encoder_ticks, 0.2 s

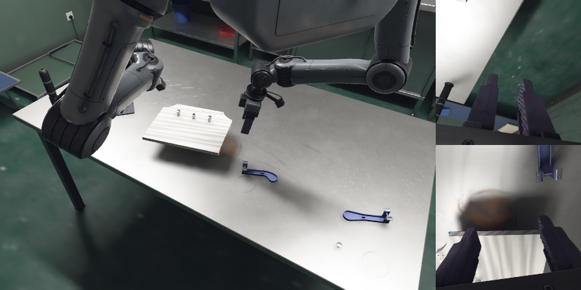R joints -14 16 -29 98 -25 -66 0, 284 -96 176, 11 14 -98, -83 55 -2, 70. L joints -4 36 -38 115 44 -90 51, 386 305 318, 27 33 -91, -76 65 0, 27. Torso joints 731. Base. Camera -474 406 900, 65 -33 -68, -45 -89 1
1887,2230,1715,3167,1761,1294,2052,70,2000,2459,1615,3354,2548,1029,2628,27,731,0,0,2048

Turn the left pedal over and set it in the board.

1909,2350,1609,3180,1767,1418,1924,70,2001,2459,1614,3354,2548,1029,2629,27,731,0,0,2048
